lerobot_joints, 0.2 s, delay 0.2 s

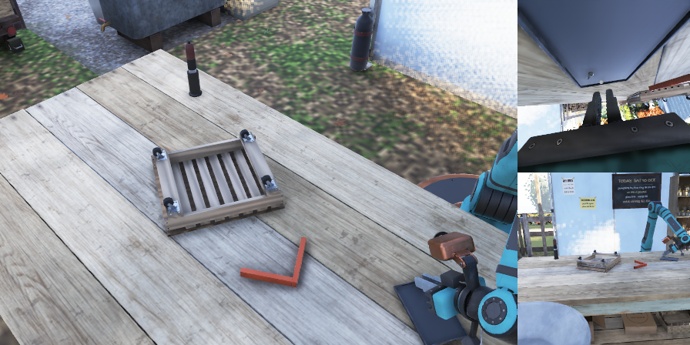R joints -16 11 114 -40 93 140, 608 12 36, -29 -75 -59, 93 -36 0, 10. Base. Camera 1258 153 889, -52 -52 -68, -69 72 -1
{"j1.pos": -16.4, "j2.pos": 11.5, "j3.pos": 114.1, "j4.pos": -39.9, "j5.pos": 92.9, "j6.pos": 139.6, "grip.pos": 9, "forward.pos": 0.0, "left.pos": 0.0, "turn_left.pos": 0.0}

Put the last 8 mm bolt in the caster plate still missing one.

{"j1.pos": -16.3, "j2.pos": 11.7, "j3.pos": 114.3, "j4.pos": -39.8, "j5.pos": 92.6, "j6.pos": 140.1, "grip.pos": 9, "forward.pos": 0.0, "left.pos": 0.2, "turn_left.pos": 0.0}
